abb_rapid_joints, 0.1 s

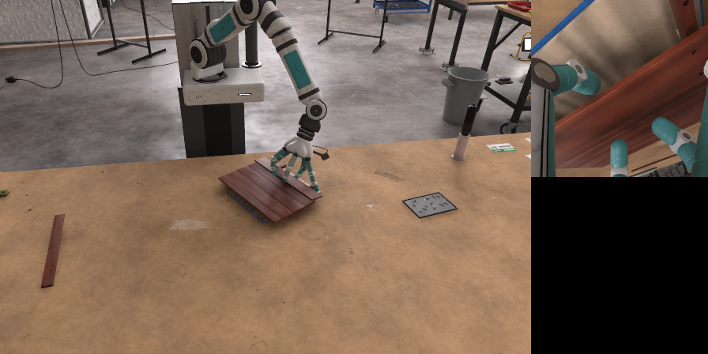R joints -39 45 98 -41 49 129, 552 238 44, 25 -43 -87, 44 -75 50, 65, tips 0 -40 142, 112 -36 130, 24 32 142, -24 33 143, -113 -37 129. Torso joints 635. Base. Camera 1743 0 864, -82 11 -56, 14 99 0
MoveAbsJ [-38.8,44.9,98.4,-40.8,49.4,128.6], vmax, fine, tool0;
g_MoveTo 64.6;
Set_thumb [0.0,-39.7,142.3];
Set_index [111.8,-36.1,130.3];
Set_middle [23.9,32.5,142.2];
Set_ring [-24.2,33.0,142.5];
Set_little [-112.8,-36.9,129.1];
Set_torso [635.4];
Set_base [0.0,0.0,0.0];

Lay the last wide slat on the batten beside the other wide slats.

MoveAbsJ [-39.5,44.7,98.3,-40.4,49.7,128.9], vmax, fine, tool0;
g_MoveTo 67.1;
Set_thumb [0.0,-40.7,143.3];
Set_index [113.0,-36.3,128.8];
Set_middle [24.4,34.4,144.7];
Set_ring [-25.0,33.6,144.5];
Set_little [-113.0,-37.1,128.9];
Set_base [0.0,-0.1,0.0];
